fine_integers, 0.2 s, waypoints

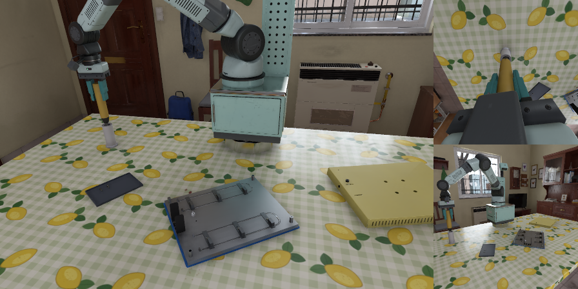R 139 -541 966, 0 0 -100, -14 99 0, 32. Camera 1001 154 1282, -85 -25 -46, -26 96 -4
13926,-54111,96602,-2281,31292,22,3153

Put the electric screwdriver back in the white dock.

13961,-54051,95538,-2303,31295,4,2
